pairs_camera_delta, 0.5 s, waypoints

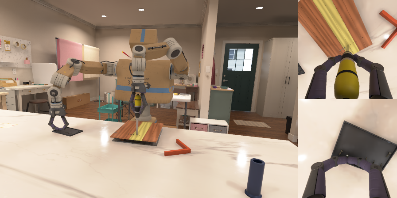R -526 187 1053, -3 97 26, 100 5 -8, 0, tips 0 -7 129, 0 7 130. L -58 61 925, -3 98 18, 77 14 -62, 24, tips 0 21 145, 0 -20 146. Base. Camera 378, 4 -99 -16

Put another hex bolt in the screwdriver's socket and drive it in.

R: position x=+0 y=+0 z=+0 thumb thumb_x=+0 thumb_y=+2 thumb_z=+0 index index_x=+0 index_y=-5 index_z=-3 | L: position x=+0 y=+4 z=+1 rotation rx=+0.1 ry=+0.1 rz=-0.1 grip=-15 thumb thumb_x=+0 thumb_y=-22 thumb_z=-10 index index_x=+0 index_y=+33 index_z=-16
